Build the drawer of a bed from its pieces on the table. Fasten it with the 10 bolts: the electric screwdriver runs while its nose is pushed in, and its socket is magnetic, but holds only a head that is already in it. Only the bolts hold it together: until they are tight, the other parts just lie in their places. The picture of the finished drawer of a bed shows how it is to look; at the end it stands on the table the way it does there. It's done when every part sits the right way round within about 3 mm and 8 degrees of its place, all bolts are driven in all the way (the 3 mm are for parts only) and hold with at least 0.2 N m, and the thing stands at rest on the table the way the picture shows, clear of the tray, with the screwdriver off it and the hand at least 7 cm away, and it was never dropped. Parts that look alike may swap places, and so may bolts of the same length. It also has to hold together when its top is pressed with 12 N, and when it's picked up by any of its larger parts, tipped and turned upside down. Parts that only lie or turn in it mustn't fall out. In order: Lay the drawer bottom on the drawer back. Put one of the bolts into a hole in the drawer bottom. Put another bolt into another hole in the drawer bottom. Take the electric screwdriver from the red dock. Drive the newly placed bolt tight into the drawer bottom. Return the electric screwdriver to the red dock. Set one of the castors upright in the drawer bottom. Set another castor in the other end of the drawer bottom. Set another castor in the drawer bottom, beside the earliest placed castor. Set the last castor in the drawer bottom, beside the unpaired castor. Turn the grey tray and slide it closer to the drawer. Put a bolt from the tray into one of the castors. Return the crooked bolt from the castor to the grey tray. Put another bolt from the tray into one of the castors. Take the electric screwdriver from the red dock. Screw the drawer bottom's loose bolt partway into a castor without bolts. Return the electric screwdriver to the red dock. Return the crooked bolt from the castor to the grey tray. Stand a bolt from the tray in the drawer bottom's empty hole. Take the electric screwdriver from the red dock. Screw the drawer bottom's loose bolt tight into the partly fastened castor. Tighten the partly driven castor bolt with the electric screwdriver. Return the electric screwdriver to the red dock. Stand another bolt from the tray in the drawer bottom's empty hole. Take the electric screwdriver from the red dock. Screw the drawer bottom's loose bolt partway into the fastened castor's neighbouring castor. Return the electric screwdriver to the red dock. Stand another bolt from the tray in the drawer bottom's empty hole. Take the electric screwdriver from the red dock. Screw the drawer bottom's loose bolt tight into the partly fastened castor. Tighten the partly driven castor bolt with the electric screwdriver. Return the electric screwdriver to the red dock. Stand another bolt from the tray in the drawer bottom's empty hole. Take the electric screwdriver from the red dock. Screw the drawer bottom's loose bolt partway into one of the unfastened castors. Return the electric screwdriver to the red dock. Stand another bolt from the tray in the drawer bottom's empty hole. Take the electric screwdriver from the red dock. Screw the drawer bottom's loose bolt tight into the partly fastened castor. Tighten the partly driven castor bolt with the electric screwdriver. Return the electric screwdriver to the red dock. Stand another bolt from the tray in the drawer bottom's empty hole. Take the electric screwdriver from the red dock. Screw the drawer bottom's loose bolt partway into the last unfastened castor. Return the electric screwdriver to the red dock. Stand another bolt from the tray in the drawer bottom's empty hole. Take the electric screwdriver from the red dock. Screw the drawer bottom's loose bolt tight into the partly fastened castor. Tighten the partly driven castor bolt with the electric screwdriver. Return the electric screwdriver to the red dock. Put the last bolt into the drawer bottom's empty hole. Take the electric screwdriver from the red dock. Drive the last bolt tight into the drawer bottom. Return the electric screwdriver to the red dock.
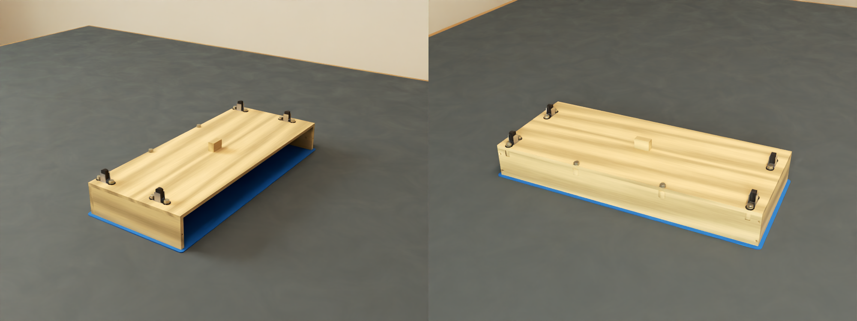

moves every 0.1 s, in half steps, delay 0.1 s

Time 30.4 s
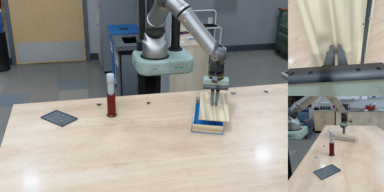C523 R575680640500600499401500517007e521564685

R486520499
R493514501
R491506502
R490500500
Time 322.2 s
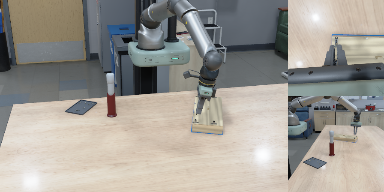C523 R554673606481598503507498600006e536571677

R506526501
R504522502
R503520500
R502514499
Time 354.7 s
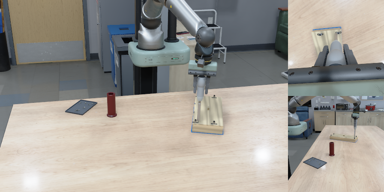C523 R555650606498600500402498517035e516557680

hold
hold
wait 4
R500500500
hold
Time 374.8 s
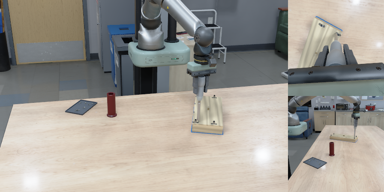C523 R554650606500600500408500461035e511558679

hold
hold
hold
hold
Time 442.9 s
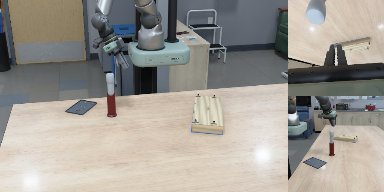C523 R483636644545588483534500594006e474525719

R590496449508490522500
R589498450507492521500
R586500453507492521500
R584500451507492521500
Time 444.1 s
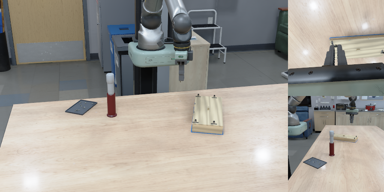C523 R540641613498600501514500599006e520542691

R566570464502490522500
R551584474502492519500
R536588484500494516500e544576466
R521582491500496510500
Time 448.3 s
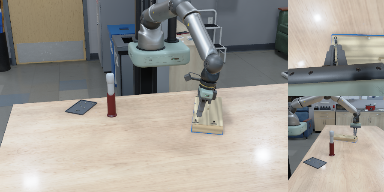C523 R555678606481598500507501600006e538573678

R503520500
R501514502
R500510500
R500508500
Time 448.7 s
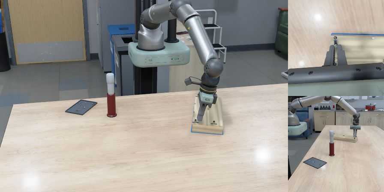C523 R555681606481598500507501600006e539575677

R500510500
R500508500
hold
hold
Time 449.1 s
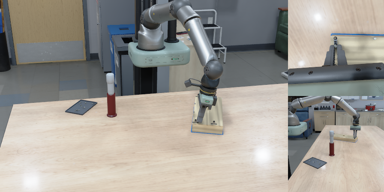C523 R555683606481598500507501600006e539576677

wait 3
R502500499
R500502497
R502506499
R500506500
hold
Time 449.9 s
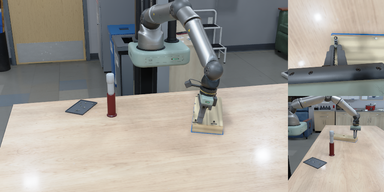C523 R556683606481598500507502600006e539576677

hold
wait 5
R501502502
hold
R503502503
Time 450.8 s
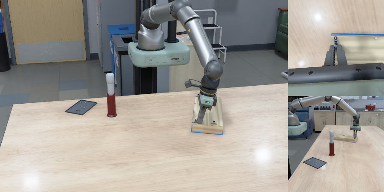C523 R556683606481598500507502600006e539576677

R501502504
hold
R497502503
R497502500
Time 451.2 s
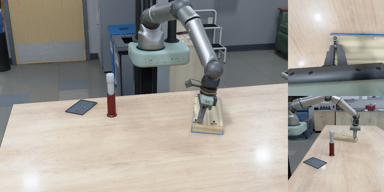C523 R556683606481598500507502600006e539576677

R497502497
hold
hold
hold
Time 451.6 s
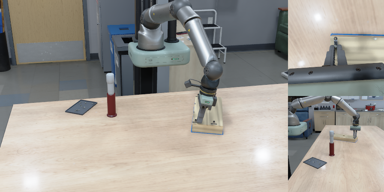C523 R555683606481598500507502600006e539576677

hold
hold
hold
hold
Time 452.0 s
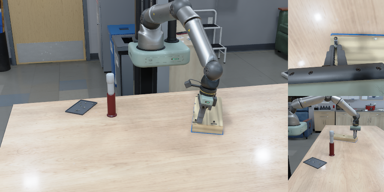C523 R555683606481598500507502600006e539576677

R499500498500502500500
R499500498500514500500
R499500498501526502500
R499502498500530503500
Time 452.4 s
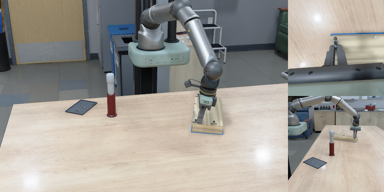C523 R555683606481598502517501599006e539578677

R499502498500528503500
R500502500500518500500
R500502500500506500500
hold
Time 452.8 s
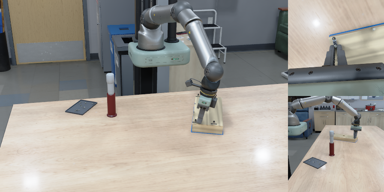C523 R555683606481598505531502595006e540579676

R500500500500500500514
R500500500500500500505
hold
hold
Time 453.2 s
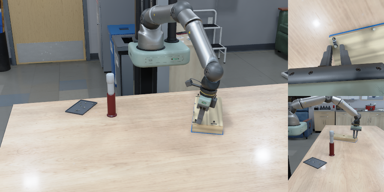C523 R555683606481598505530502595011e540579676

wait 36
R500498500
R498482501
R494462502500500500540
R475444510500496500540
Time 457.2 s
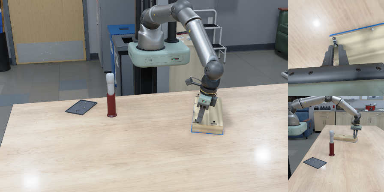C523 R555679606481598504530502595013e540576677

R453440518500492497540e463424515
R437442524499488496516
R428450529499484496500
R423458532501480494500
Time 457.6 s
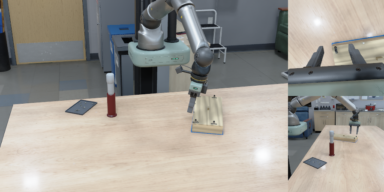C523 R542667611483598502521502598060e531558682

R419462533501480494500
R419464533501480494500
R420464535502480496500
R417464535502480496500
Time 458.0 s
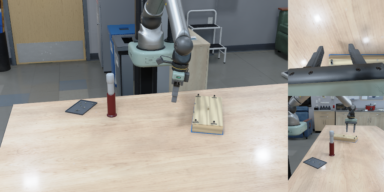C523 R524659618487599500506501600060e518545689

R417464535501480494500e433454535
R417464535501480494500
R418466536501480494500
R420468535502480496500
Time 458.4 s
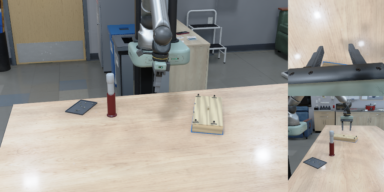C523 R506651626491600498490501599060e504535697

R417468537503480495500
R417468537503480495500
R418468536502480496500
R420468535502480496500
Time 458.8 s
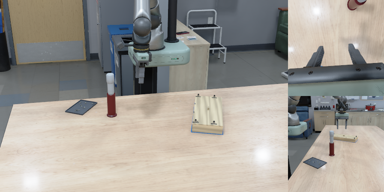C523 R490645633494600498476500597060e496530703

R418468536502482493500
R418472539503482495500
R420474538502482496500
R429480533502488496500
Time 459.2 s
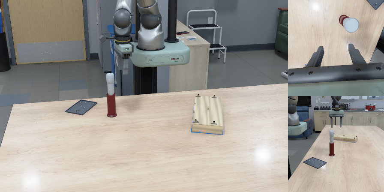C523 R469637642499600499461500592060e485525714

R436486527502492499500e468498521
R456500516
R474512509
R490512503
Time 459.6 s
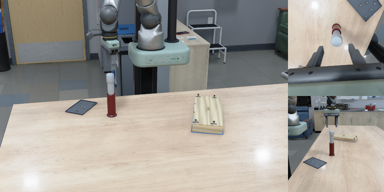C523 R459637646500600500457500591060e479525717

R496504501
hold
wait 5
R500502500500500500496
R500518500
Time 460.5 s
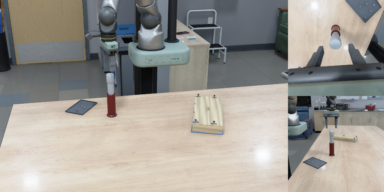C523 R459637646500600500458500591060e479525716

R502538499
R500558497
R500572497
R502570499
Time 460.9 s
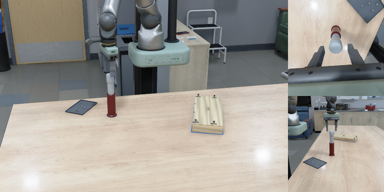C523 R459647646500600500458500591056e477530710

R502560499
R500546500
R501534502
R501518502
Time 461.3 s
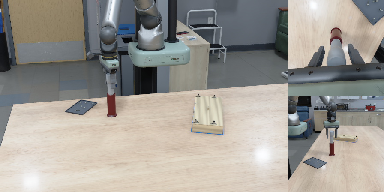C523 R459659646500600500458500591056e475535705

R500506500
hold
R500500500500500500460
R500500500500500500460
R500500500500500500460
hold
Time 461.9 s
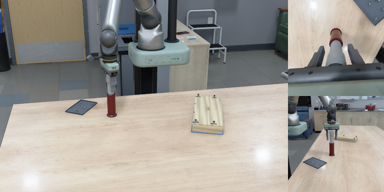C523 R459661646500600500458500591056e475535705

hold
R500498500500500500460
R500500500500500500490
R500500500500500500490
R500500500500500500490
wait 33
R500496500
R500480500
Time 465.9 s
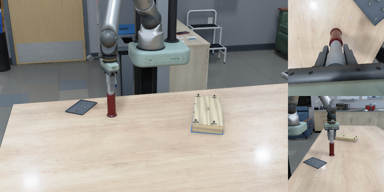C523 R459661646500600500458500591035e475535705

R501456502
R501430502
R500414497
R500404497e513466544
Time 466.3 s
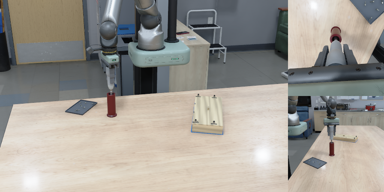C523 R459647646499600500458500591035e478529711

R503404500
R521418493500496500500
R547438479500492500500
R571468467502484499500
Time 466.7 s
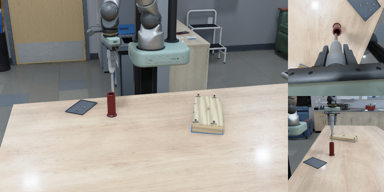C523 R464629644500600500455500589035e483523718

R586492460500476500500
R591506456500474500500
R594508456500472500500
R589512457500470500500
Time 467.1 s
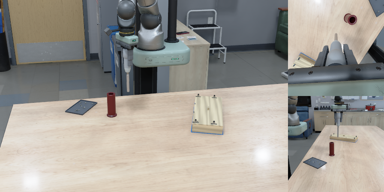C523 R484629635500600500438500579035e488525713

R589514457500470500500
R589514457499472498500
R588512462499472498500
R589514460500470500500e521528459
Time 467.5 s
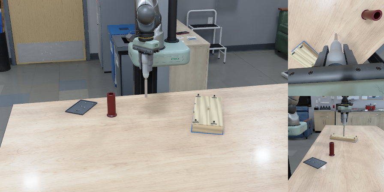C523 R503633626500600500422500563035e493530704

R592516458500470500500
R592516458499472498500
R593514459499470498500
R591514459500470500500
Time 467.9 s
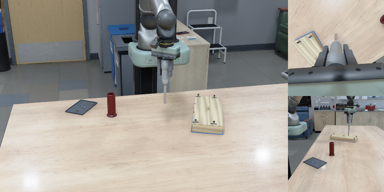C523 R524636617500600500410500544035e500538694

R591518459500472500500
R589520460497472500500
R586520460497474500500
R576518466500480500500
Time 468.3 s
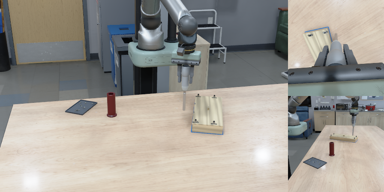C523 R544641608500600500403500524035e510549685

R561518473500486500500
R542520481
R522522489e509528485
R509514495
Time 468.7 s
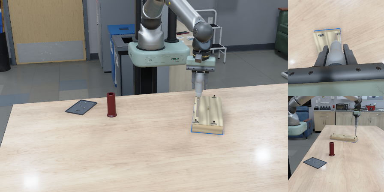C523 R554646603500600500402500518035e516557680

R502504499
R500498500
hold
hold
